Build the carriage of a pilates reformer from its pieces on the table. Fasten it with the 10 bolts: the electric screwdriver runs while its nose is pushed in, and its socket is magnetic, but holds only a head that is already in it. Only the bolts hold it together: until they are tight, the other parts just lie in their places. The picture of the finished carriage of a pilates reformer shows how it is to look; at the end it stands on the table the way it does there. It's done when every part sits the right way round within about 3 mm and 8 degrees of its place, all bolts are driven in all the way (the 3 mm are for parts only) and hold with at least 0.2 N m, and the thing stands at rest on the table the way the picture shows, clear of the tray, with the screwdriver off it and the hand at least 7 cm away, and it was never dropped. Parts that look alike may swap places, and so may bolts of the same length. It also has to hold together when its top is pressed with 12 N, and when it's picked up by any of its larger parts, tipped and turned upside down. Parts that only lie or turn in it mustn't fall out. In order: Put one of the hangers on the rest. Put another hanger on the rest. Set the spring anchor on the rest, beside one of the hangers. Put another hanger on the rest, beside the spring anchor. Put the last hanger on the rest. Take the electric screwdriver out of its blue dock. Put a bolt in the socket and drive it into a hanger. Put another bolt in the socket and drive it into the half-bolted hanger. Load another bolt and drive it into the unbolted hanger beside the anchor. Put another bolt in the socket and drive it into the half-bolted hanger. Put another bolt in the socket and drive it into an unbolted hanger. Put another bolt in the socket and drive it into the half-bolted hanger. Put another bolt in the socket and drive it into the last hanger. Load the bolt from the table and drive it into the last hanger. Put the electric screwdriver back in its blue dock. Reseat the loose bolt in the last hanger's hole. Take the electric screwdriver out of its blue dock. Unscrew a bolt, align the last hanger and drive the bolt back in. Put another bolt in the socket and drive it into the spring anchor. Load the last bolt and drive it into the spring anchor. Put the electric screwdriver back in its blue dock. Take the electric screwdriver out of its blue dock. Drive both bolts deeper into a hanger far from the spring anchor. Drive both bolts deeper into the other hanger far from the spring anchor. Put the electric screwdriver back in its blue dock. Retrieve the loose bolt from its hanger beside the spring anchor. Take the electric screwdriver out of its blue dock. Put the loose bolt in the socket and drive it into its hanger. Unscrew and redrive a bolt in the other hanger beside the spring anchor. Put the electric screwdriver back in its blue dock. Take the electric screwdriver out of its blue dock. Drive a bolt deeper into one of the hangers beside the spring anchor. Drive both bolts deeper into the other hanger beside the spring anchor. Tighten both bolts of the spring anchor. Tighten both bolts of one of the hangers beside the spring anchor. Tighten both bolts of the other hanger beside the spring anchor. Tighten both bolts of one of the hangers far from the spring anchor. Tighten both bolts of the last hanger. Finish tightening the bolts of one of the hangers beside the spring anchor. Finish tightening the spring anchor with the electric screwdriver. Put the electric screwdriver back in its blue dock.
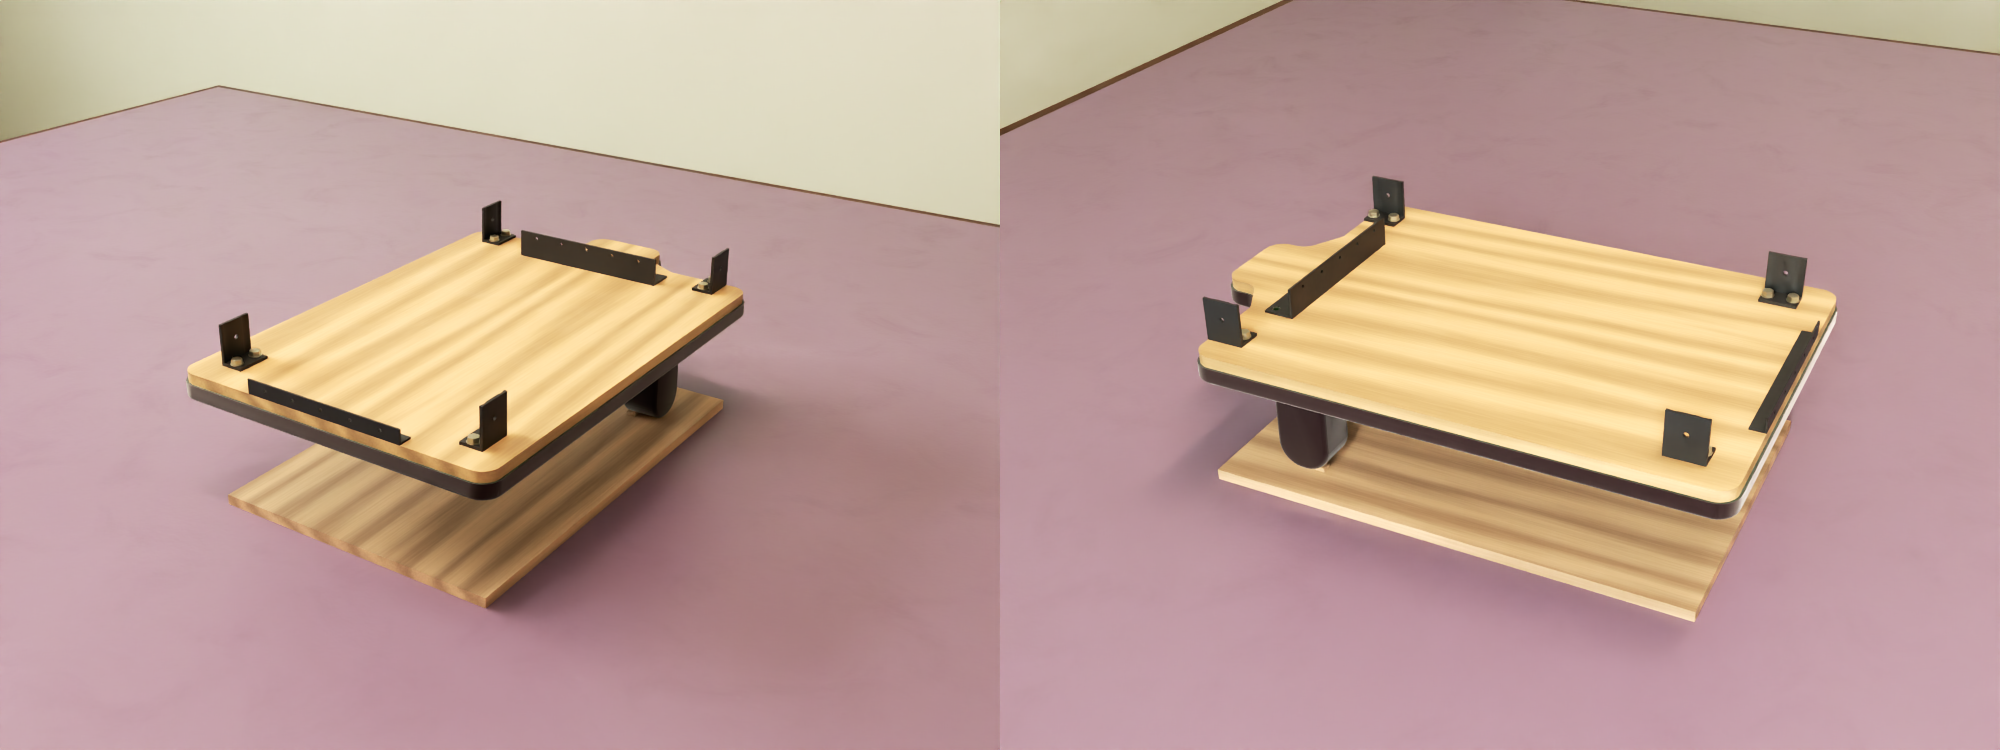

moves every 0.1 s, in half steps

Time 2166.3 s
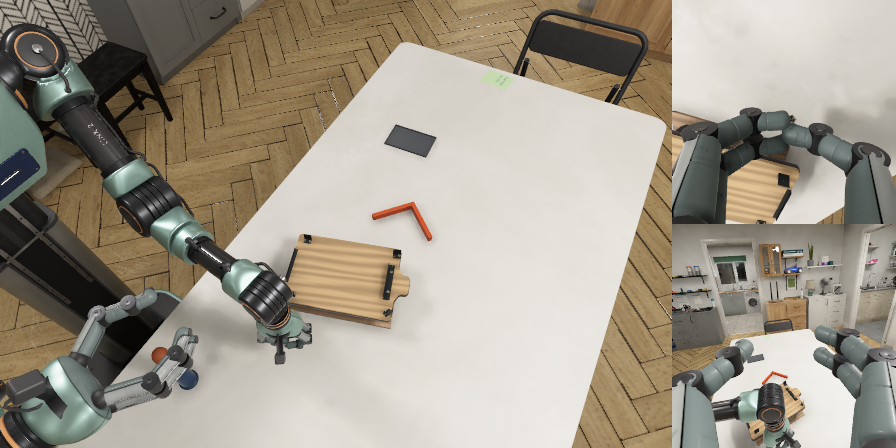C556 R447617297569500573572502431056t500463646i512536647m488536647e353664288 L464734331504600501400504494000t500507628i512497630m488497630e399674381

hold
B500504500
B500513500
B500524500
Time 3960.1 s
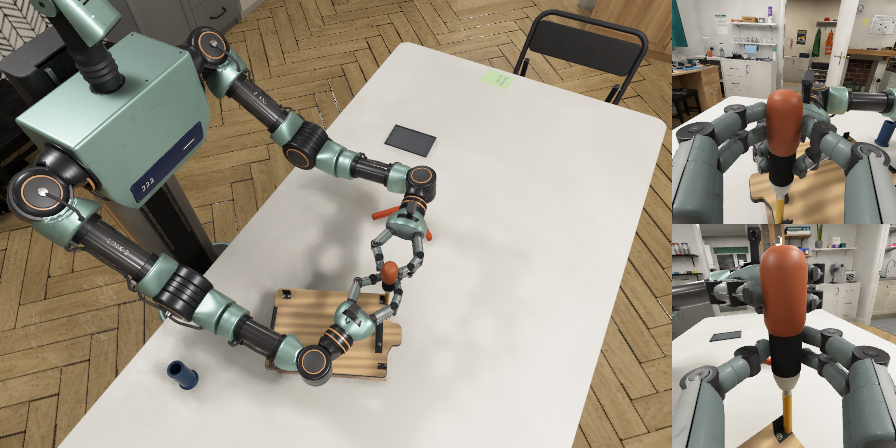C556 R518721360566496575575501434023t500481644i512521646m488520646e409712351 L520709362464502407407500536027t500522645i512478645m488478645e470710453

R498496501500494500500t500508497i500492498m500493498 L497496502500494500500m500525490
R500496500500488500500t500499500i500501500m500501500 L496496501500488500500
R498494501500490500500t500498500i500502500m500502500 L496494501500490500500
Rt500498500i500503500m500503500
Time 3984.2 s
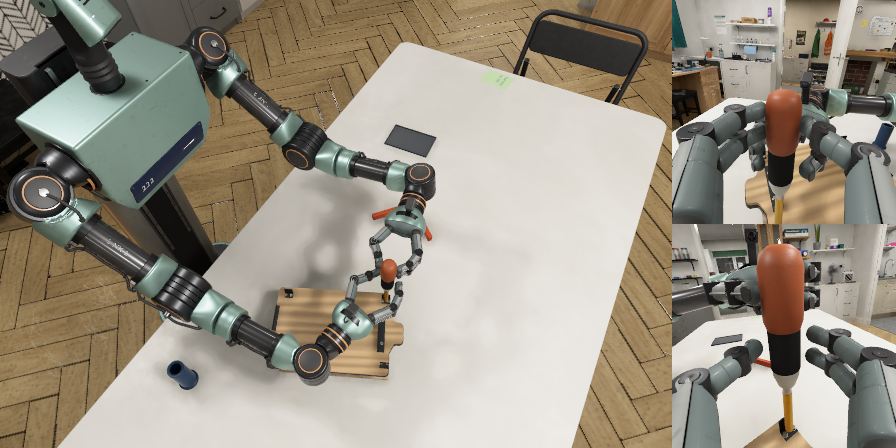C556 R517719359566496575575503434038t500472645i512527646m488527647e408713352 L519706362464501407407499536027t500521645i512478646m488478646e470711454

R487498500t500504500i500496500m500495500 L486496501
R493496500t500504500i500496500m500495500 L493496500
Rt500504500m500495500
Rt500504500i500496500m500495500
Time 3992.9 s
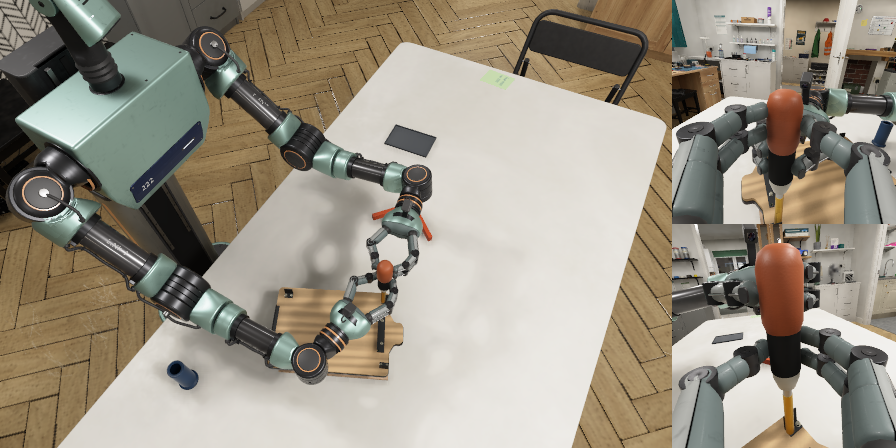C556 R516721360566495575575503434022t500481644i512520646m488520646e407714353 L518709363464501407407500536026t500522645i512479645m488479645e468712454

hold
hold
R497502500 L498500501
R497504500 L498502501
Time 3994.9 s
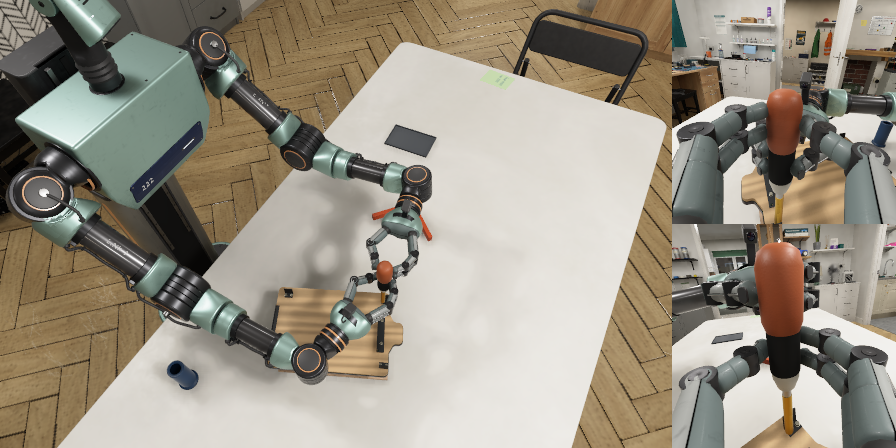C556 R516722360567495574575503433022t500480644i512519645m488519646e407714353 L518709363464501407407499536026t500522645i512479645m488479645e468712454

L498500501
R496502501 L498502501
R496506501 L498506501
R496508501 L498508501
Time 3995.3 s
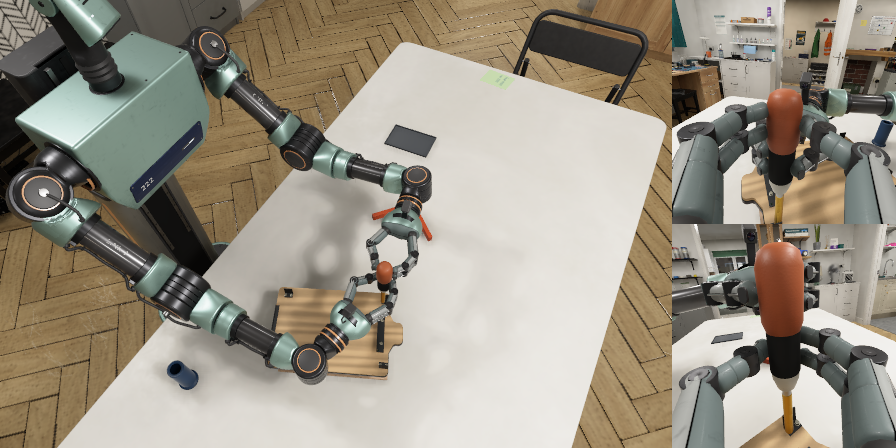C556 R516722360567495574575503433022t500480644i512519645m488519646e407714353 L518710363464501407407500536026t500522645i512479645m488479645e468712454

L498506501
R497502500m500471487
R499498498i500474489m500470486 L497498500
R499494498t500528486 L497494500m500523491
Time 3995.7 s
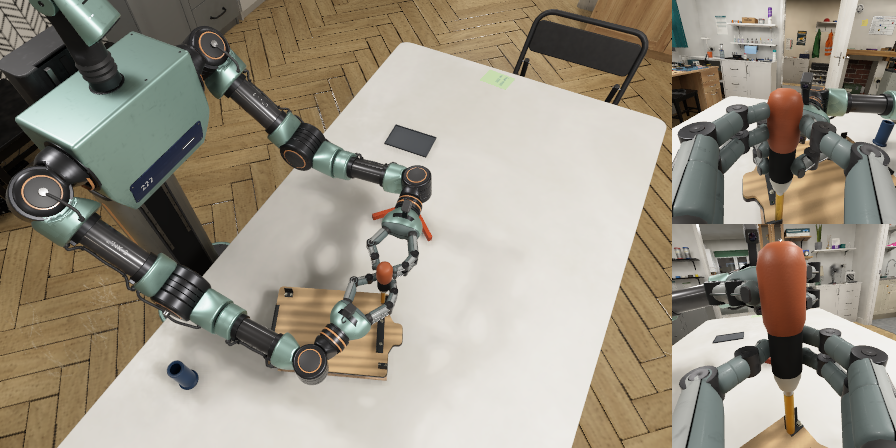C556 R516722361566495575575503434021t500482644i512520646m488520647e407714352 L518710363465501406406500535024t500522645i512480645m488480645e468712454

R499492498 L497494500
Rm500470485 L496494501
R497496500 Lm500524490
Lt500469484
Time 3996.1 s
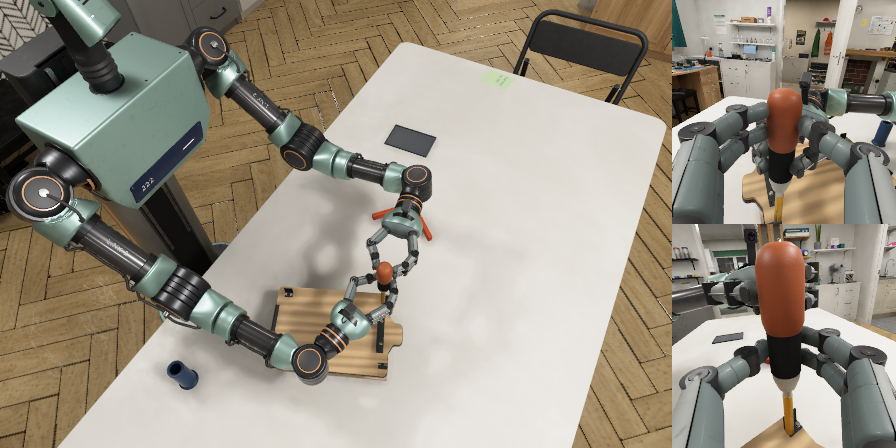C556 R516722360566495575575503434021t500481644i512519646m488519646e407714352 L518709363464501407407499536024t500521645i512480645m488479645e468712454

Rt500529485i500475489m500471486
hold
hold
hold
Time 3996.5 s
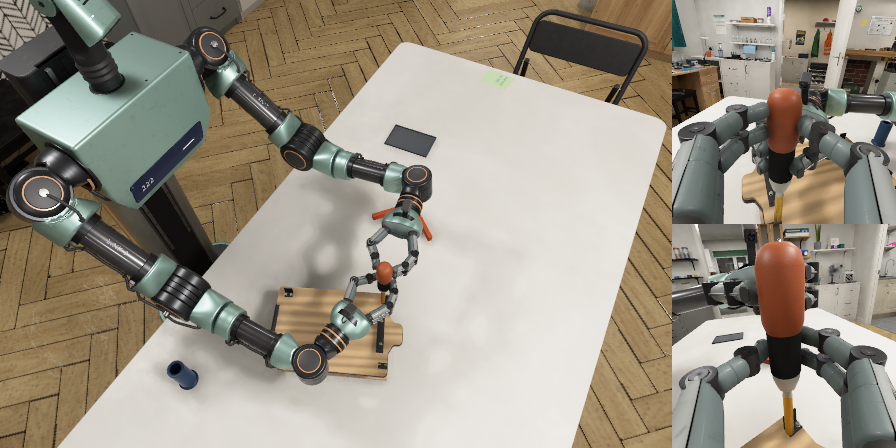C556 R516722360566495575575503434021t500481644i512519646m488519646e407714352 L518709363464501407407499536024t500520645i512480645m488479645e468712454

hold
hold
R498498501500496500500t500516494i500487495m500485494 L497498500500496500500
R500498500500490500500t500501500i500499500m500499500 L496498501500490500500
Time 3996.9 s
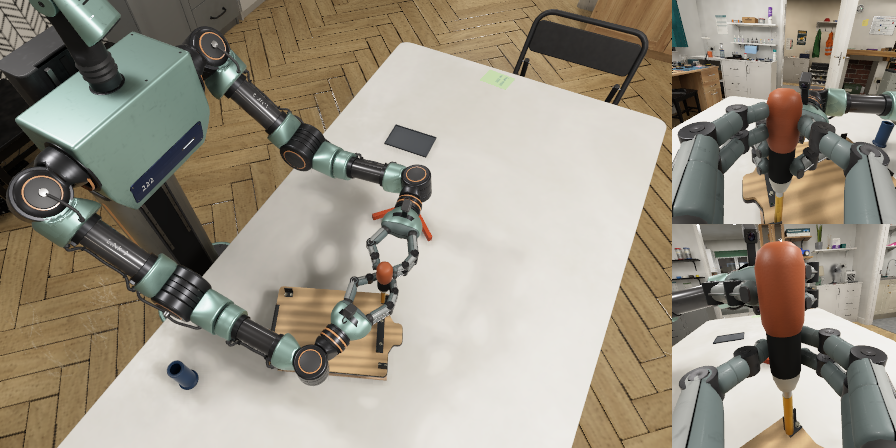C556 R516722360565495576576503435022t500481644i512519646m488519647e407713352 L518709363466501406406499534024t500520645i512480645m488479645e468713455

R497496500500488500500t500498500i500501500m500501500 L496496501500488500500
R497494500t500498500i500502500m500503500
R497494502498498501500t500497500i500504500m500503500 L498494501
R497494502t500492500i500508500m500509500
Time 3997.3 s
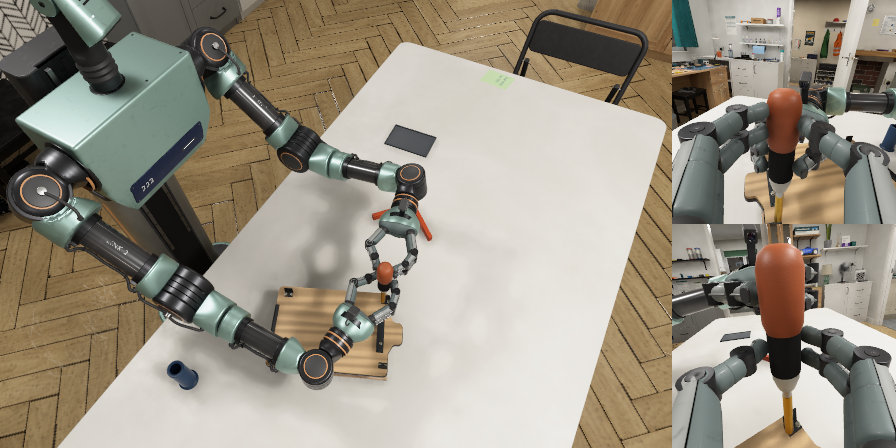C556 R516721360562496579579503439029t500477645i512523646m488523647e410709350 L518709363470501405405499530024t500520645i512480646m488479645e465716456

Rt500491500i500508500 L497494502
R496494501t500494500
R496494501 L497492500
R497492500t500499501
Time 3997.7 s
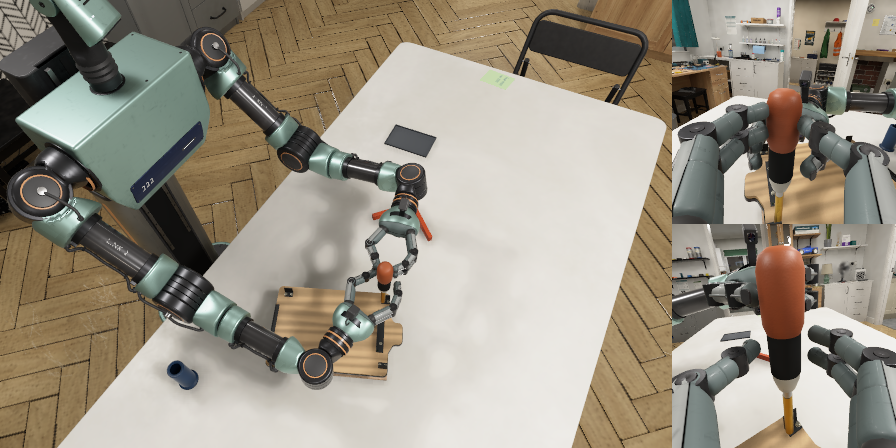C556 R516721360562496579579503439043t500470645i512530646m488530647e410710350 L518709363470502405405499530024t500520645i512480646m488479645e465716456

R498492501 L497490500
R497492502 L497488502
R495492504 L497488502
R495492504500504500500 L497492502500504500500
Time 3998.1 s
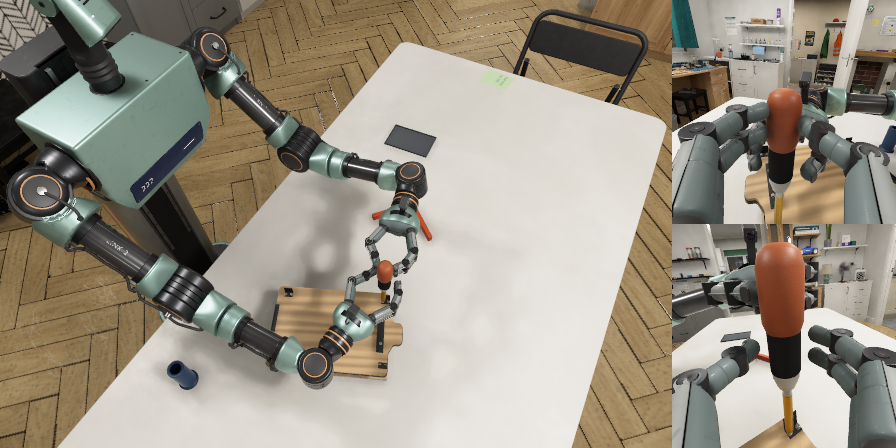C556 R516720360562496579579503438044t500469646i512530646m488530647e410710350 L518707363470501405405499530024t500520645i512480646m488479645e465716456

R497492502500508500500 L498492501500508500500
R497492502500510500500 L500490500500510500500
L498492501
R496496501502504499500
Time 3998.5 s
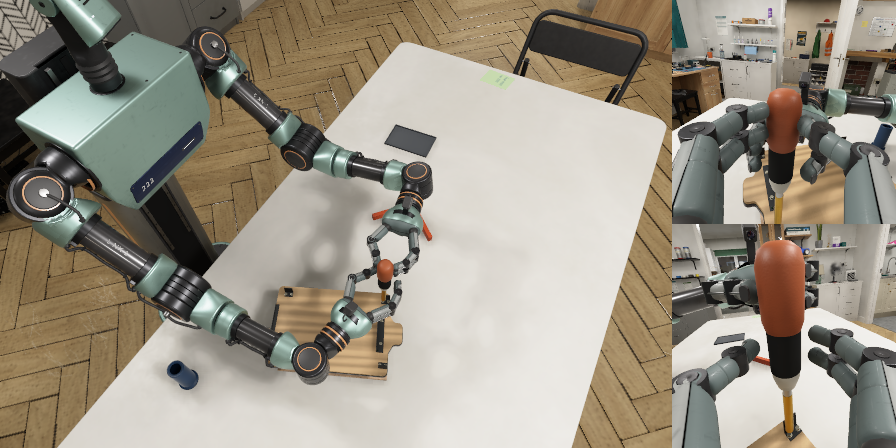C556 R516719360566496575575503434044t500469646i512530646m488530647e407714352 L518706363465501406406499535024t500520645i512480646m488479645e468712454

R496496501 L497496502
R496498501500500500500
R497496502
hold
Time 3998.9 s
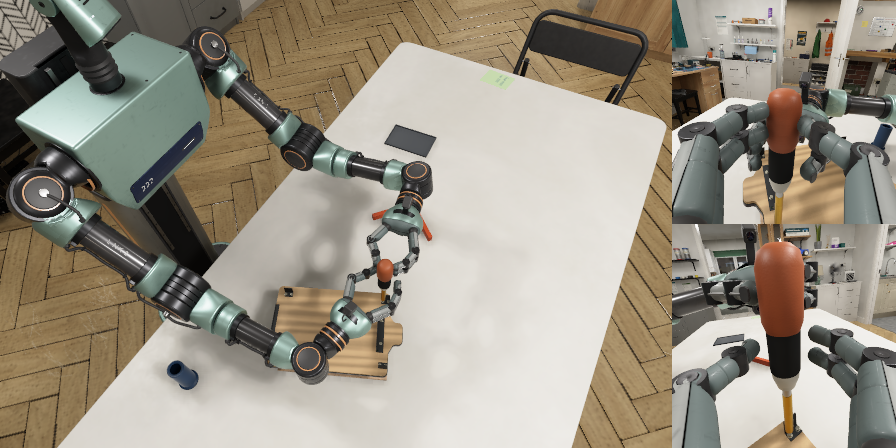C556 R516719360566496575575503434044t500469646i512530646m488530647e407714353 L518706363465501406406499535024t500520645i512480646m488479645e468713455

hold
hold
hold
hold
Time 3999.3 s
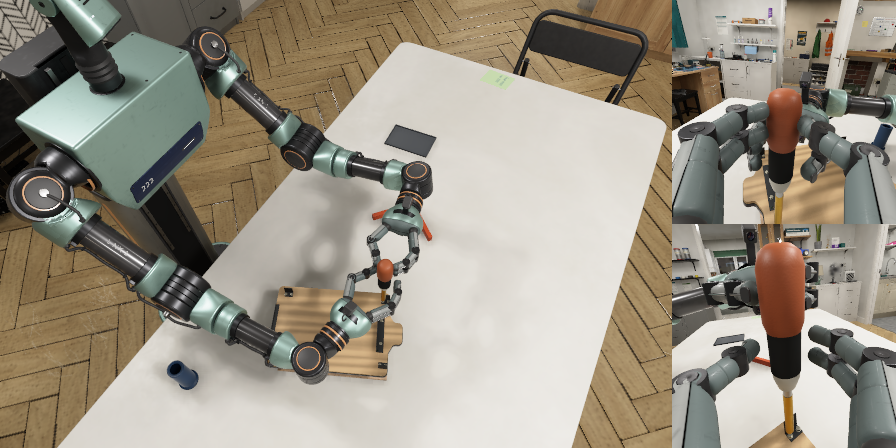C556 R516719360566496575575503434044t500469646i512530646m488530647e407714353 L518706363465501406406499535024t500520645i512480646m488479645e468713455

hold
hold
hold
hold
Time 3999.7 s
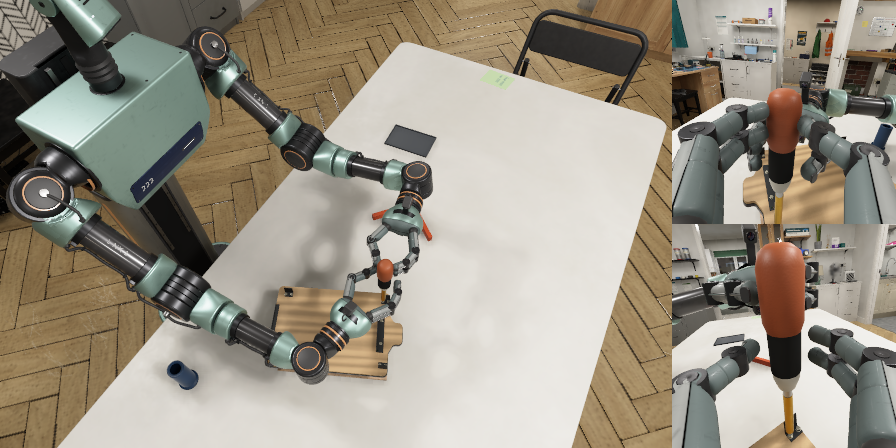C556 R516719360566496575575503434044t500469646i512530646m488530647e407714353 L518706363465501406406499535024t500520645i512480646m488479645e468713455

hold
hold
hold
hold
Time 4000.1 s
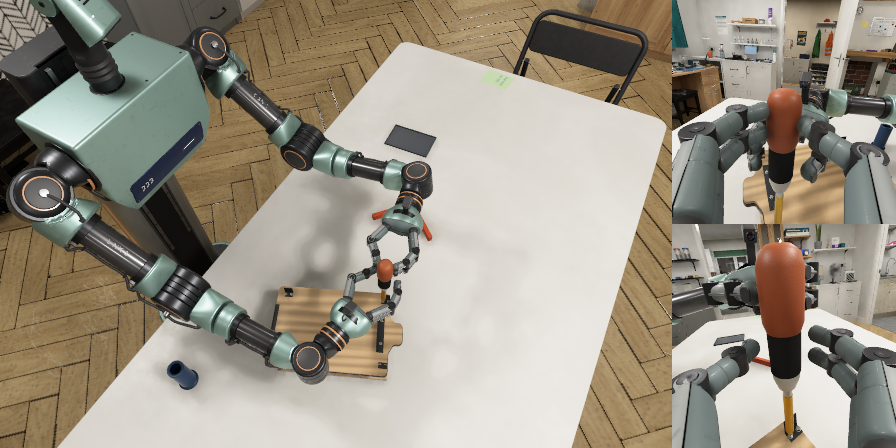C556 R516719360566496575575503434044t500469646i512530646m488530647e407714353 L518706363465501406406499535024t500520645i512480646m488479645e468713455

hold
hold
hold
hold
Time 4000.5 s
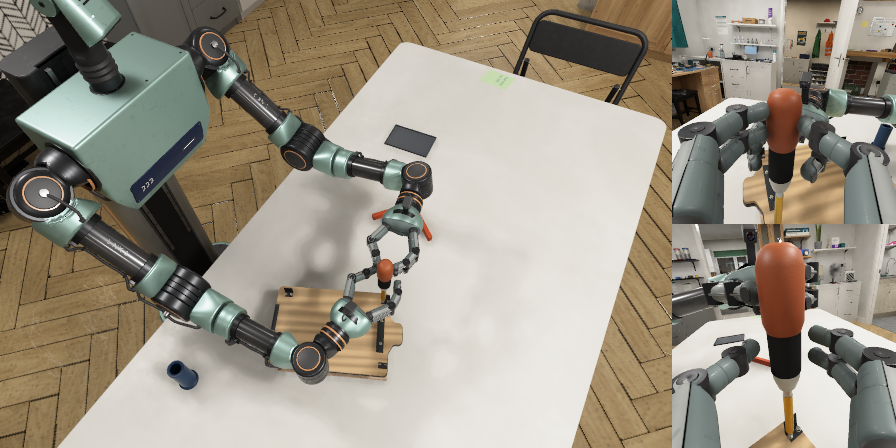C556 R516719360566496575575503434044t500469646i512530646m488530647e407714353 L518706363465501406406499535024t500520645i512480646m488479645e468713455

hold
hold
hold
hold
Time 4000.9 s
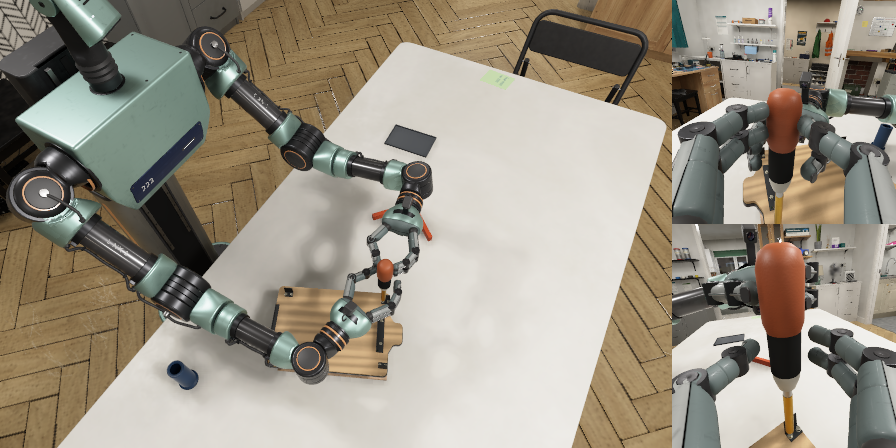C556 R516719360566496575575503434044t500469646i512530646m488530647e407714353 L518706363465501406406499535024t500520645i512480646m488479645e468713455

hold
hold
hold
hold
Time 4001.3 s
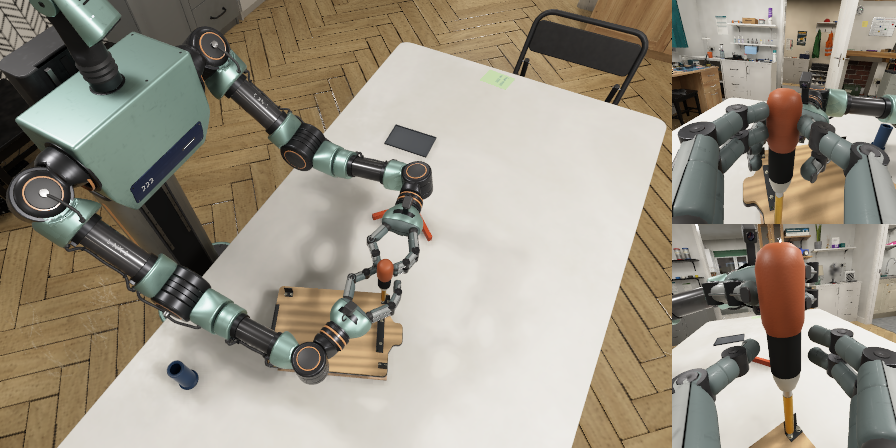C556 R516719360566496575575503434044t500469646i512530646m488530647e407714353 L518706363465501406406499535024t500520645i512480646m488479645e468713455

hold
hold
hold
hold
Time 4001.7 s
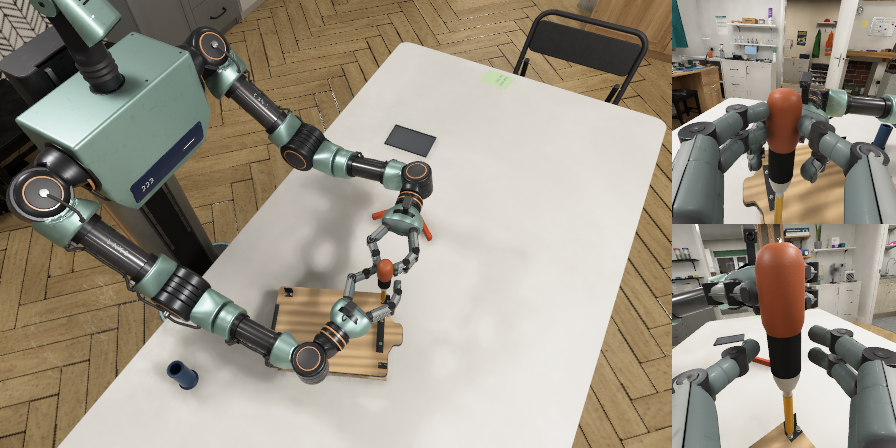C556 R516719360566496575575503434044t500469646i512530646m488530647e407714353 L518706363465501406406499535024t500520645i512480646m488479645e468713455

hold
hold
hold
hold
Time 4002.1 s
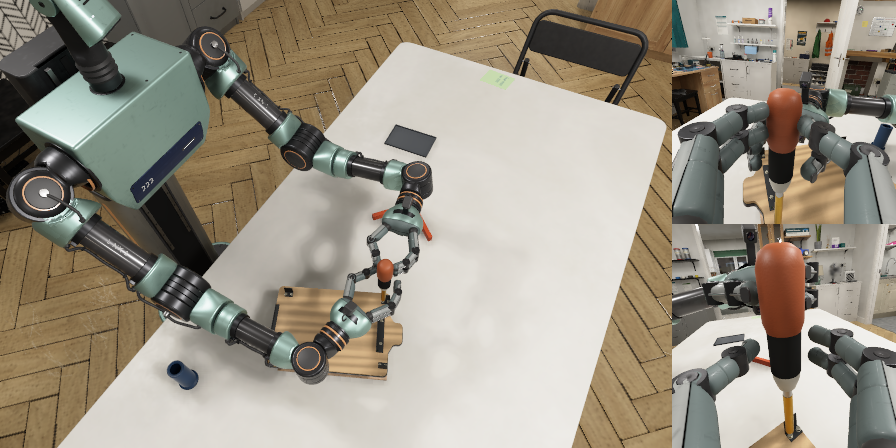C556 R516719360566496575575503434044t500469646i512530646m488530647e407714353 L518706363465501406406499535024t500520645i512480646m488479645e468713455

hold
hold
hold
hold
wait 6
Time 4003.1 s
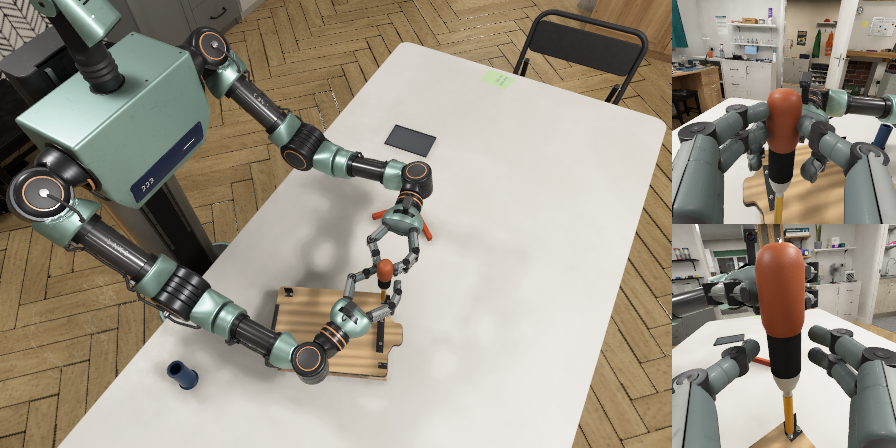C556 R516719360566496575575503434044t500469646i512530646m488530647e407714353 L518706363465501406406499535024t500520645i512480646m488479645e468713455

hold
hold
hold
hold
Li500524490
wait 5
R496498501499500498500
R494498499
R494496499497500500500
R494496499497500500500t500503500i500498501m500497500
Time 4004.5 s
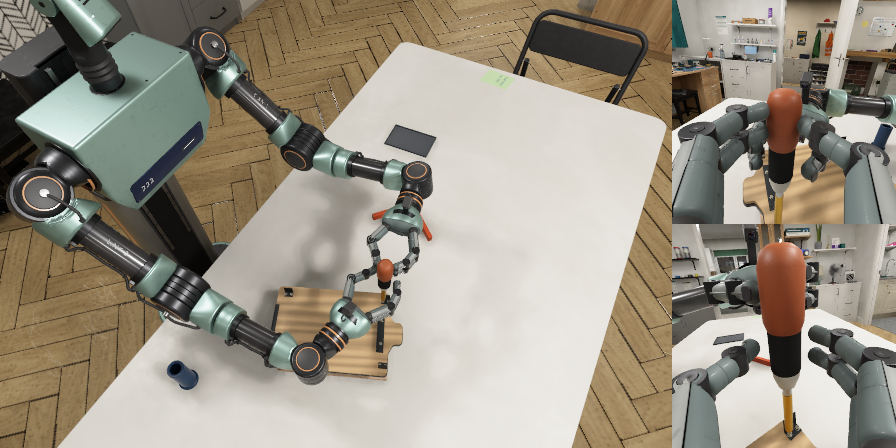C556 R516719360566496575575502434044t500469646i512530646m488530647e407714352 L518706363465501406406499535024t500520645i512480646m488479645e468713455

R493498500497500500500t500505500i500496501m500494500 L496498501
R493500500t500505500i500495500 L494500502
Rt500505500i500494500m500494500
Rt500505500i500494500m500494500
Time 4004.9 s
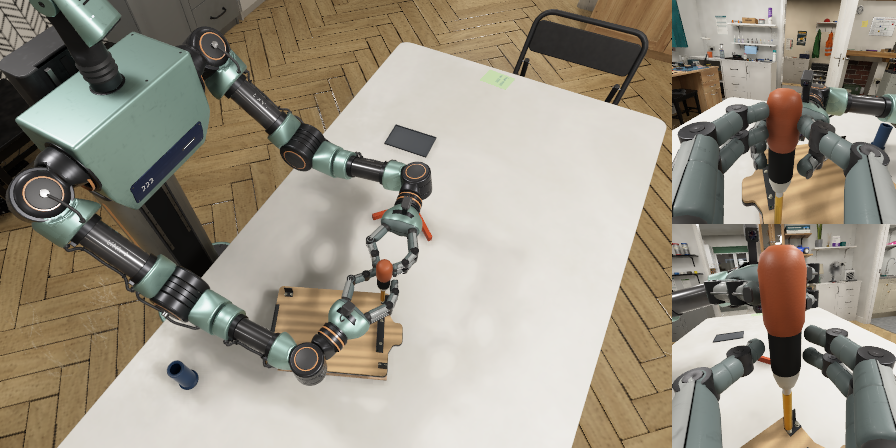C556 R515719360566497575575501434034t500474646i512525647m488525647e406715353 L517707363465501406406499535024t500520645i512480646m488479645e468713455

Rt500505500i500494500m500494500
Rt500505500i500494500m500494500
Rt500505500i500499500m500499500
Rt500510496i500492497m500491497
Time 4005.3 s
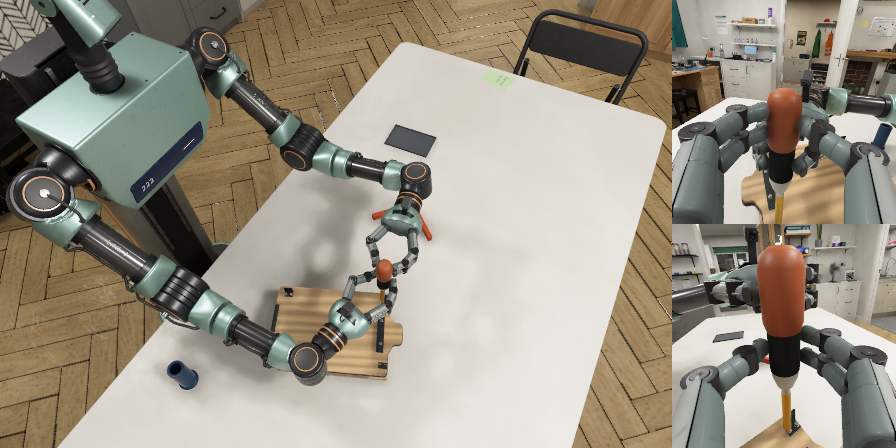C556 R515719359566497575575501434026t500479646i512522647m488521648e406715352 L517707363465501406406499535024t500520645i512480646m488479645e468713455

Rt500522490i500482493m500481493
Rt500532482i500473488m500472487
R496498501t500532482i500473488m500472487
Ri500473488
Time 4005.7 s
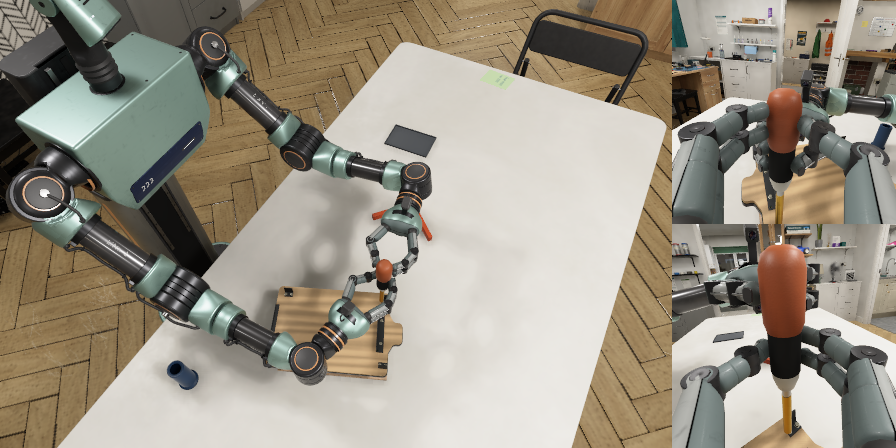C556 R515719360566497575575501434022t500481645i512520646m488520646e406715353 L517707363465501406406499535024t500520645i512480646m488479645e468713455

hold
Rt500531483
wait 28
Ri500472488
hold
hold
hold
hold
hold
hold
hold
hold
hold
hold
hold
hold
hold
hold
hold
Rt500531484
R497498502
R500498503 L502496503
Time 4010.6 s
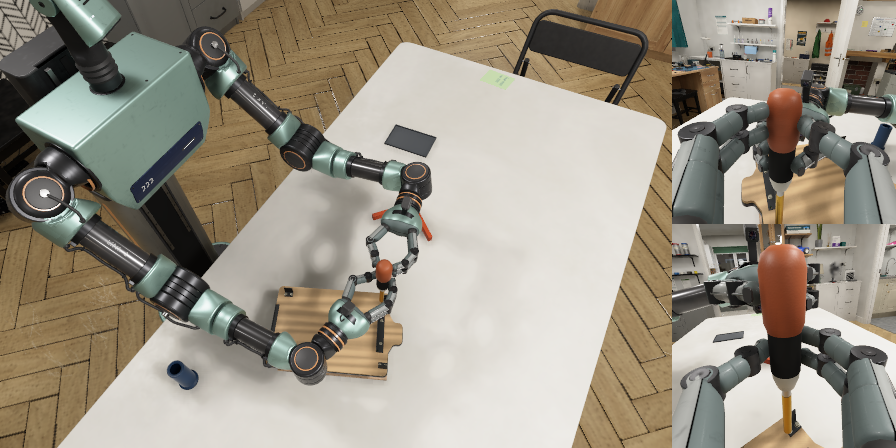C556 R515719360566497575575501434022t500481645i512520646m488520646e406715353 L517707363465501406406499535024t500520645i512480646m488479645e468713455

R504500505 L504498505
R502500503 L504498505
hold
L498496501
R496498501 L497498500
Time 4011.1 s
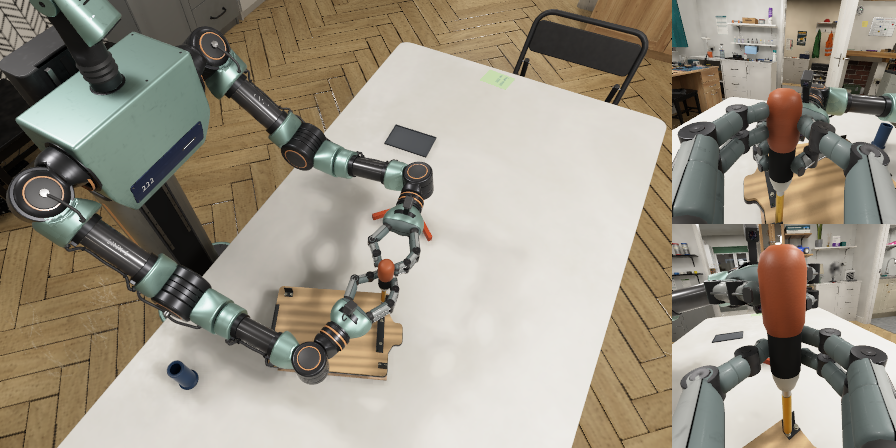C556 R516719360566497575575501434022t500481645i512520646m488520646e407714353 L518707363465501406406499535024t500520645i512480646m488479645e468712455

R496502501 L496500501
L497500502
R496502501 L497500502
R496502501 L497500502
